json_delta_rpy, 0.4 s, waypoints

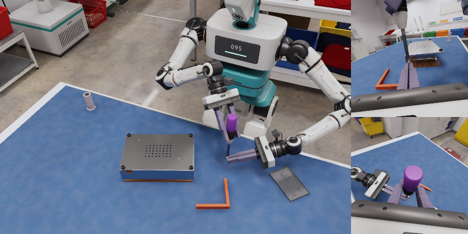R 528 141 267, 46 54 -71, 76 -65 0, 36. L 513 140 110, 54 -81 -20, -83 -56 0, 2. Base. Camera 1268 360 1111, -61 -38 -70, -49 87 -5

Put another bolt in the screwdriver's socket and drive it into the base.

{"right": {"position": {"x": -0.4, "y": -0.1, "z": -13.4}, "grip": 0.00}, "left": {"position": {"x": -0.2, "y": -0.1, "z": 0.2}, "grip": 0.00}, "base": {"forward": -0.1, "left": 0.1, "turn_left": 0.0}}
